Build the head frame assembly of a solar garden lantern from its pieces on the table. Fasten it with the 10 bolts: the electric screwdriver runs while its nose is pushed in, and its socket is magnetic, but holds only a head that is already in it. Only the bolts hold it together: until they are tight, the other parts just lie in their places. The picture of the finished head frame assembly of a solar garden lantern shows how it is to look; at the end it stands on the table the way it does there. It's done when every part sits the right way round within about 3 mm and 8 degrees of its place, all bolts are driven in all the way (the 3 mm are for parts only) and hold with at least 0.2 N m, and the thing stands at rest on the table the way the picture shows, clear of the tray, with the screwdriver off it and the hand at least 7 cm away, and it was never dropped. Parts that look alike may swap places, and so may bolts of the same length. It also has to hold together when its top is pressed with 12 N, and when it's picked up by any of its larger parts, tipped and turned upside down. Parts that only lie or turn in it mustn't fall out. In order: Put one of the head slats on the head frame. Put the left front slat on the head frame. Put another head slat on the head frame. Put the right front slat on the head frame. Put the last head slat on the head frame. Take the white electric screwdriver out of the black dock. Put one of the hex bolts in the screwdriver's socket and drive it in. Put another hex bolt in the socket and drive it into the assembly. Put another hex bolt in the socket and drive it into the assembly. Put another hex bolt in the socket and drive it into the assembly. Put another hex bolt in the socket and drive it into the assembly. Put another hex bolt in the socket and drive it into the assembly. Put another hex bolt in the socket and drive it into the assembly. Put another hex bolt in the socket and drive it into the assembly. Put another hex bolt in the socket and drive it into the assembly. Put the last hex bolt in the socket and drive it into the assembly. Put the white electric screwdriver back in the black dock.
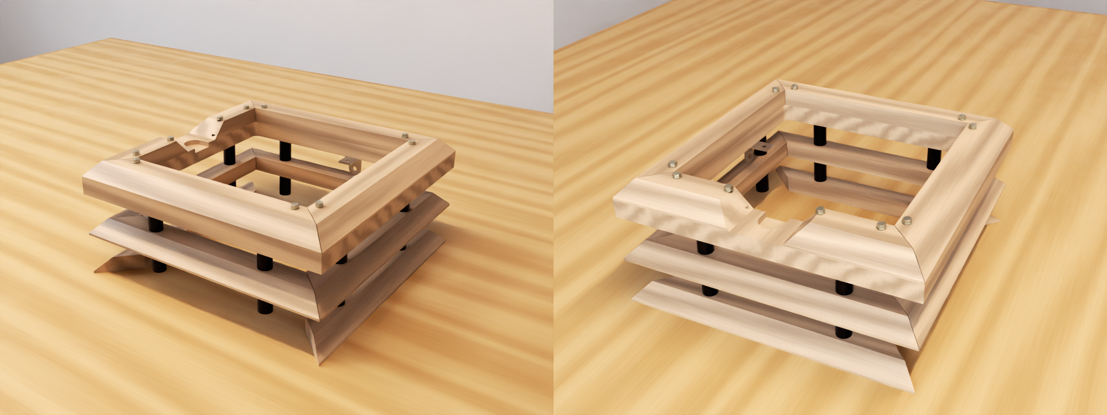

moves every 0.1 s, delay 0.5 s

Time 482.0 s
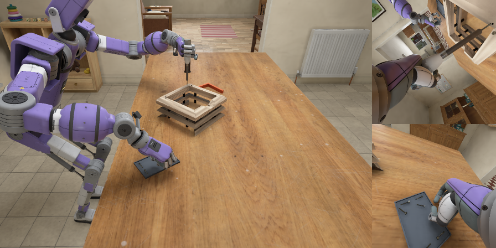C533 R477645419503596526596504471004t517534607i518560607m506544574r490540566e380580401 L517582535595506468532495595000t535435603i520463569m505464568r491468564e425602614

L500502500t498497498
L499503500
Lm501490489r499489488
Lt498496498
hold
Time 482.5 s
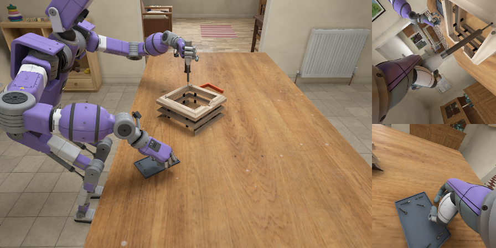C533 R477645419503596526596504471004t517534607i518560607m506544574r490540566e380580401 L517583535595506468532495595000t535436603i520463569m505464568r490468564e425603613

hold
Lt499497499
Lt500498499r500489488
hold
hold
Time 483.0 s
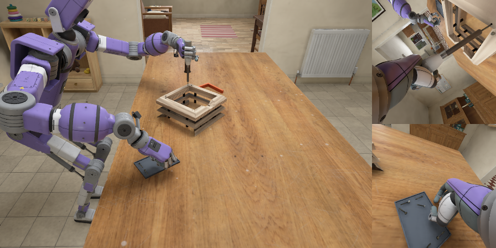C533 R477645419503596526596504471004t517534607i518560607m506544574r490540566e380580401 L517583535595506468532495595000t534436602i520463569m506464568r491468564e425603613

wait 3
Lt498497498m500490489
Lt498496497
Lr499489488
hold
L500500500t498496498
L500498501
L500498501t499497499
Lt500498499
Lt500499499
L500500500t499498499
L500501500r498489488
L500502500
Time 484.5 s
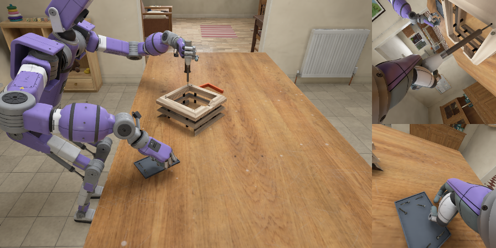C533 R477645419503596526596504471004t517534607i518560607m506544574r490540566e380580401 L517583535595506468532495595000t534436602i520463569m506464568r491468564e425603613

Lt499497498
Lt499496498
hold
Lt498496498
Lt498495497
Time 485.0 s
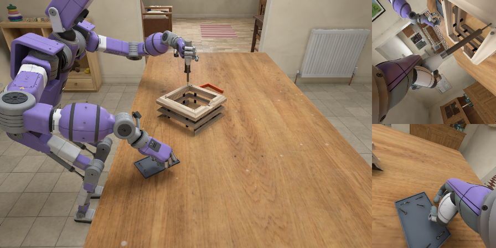C533 R477645419503596526596504471004t517534607i518560607m506544574r490540566e380580401 L517584535595506468532495595000t535437603i520463569m506464568r490468564e425603613

hold
Lr499489487
Lm499490489
Lt498495497
hold
Lt498494496
Lm500490489
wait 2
L500500500r500489488
L500502500
L500504500m501490489
L500505500
L500505500t500498499
L500504500t500499499
L500503500e499500502
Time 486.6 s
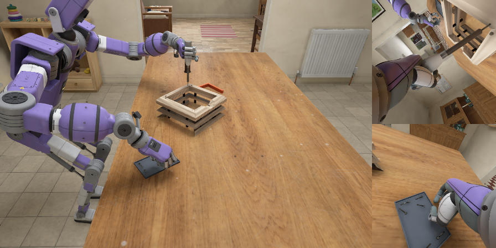C533 R477645419503596526596504471004t517534607i518560607m506544574r490540566e380580401 L517584535595506468532495595000t534435602i520463569m505464568r491468564e424603613

L500502500r499489487
L500502500
L501502500t499497499
L501504500t498497499m500490489
L501506499500500500500r498489488
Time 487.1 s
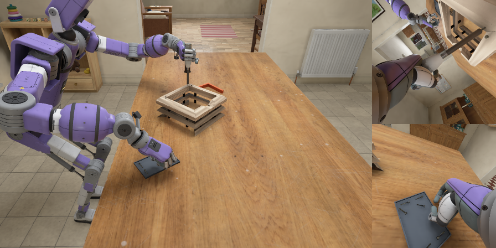C533 R477645419503596526596504471004t517534607i518560607m506544574r490540566e380580401 L518587535595506468532495595000t535436602i520463569m506464568r491468564e424605613

L501507499t498496498
hold
hold
Lt498495497
hold
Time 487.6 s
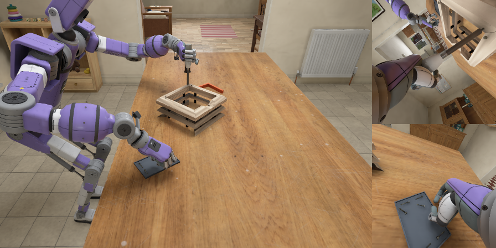C533 R477645419503596526596504471004t517534607i518560607m506544574r490540566e380580401 L518588535595506468532495595000t535436603i520463569m506464568r491468564e424605613

Lm500490489
Lt499495497
Lt499494496
Lr500489487
hold
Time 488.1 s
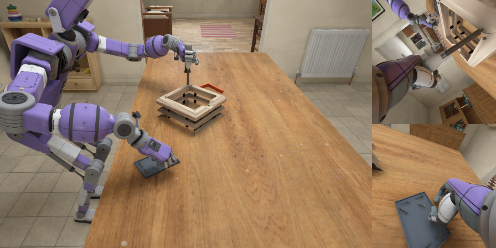C533 R477645419503596526596504471004t517534607i518560607m506544574r490540566e380580401 L518588535595507468532495595000t534436603i520463569m506464568r490468564e424605613

hold
hold
Lt498494496
Li502492489
hold
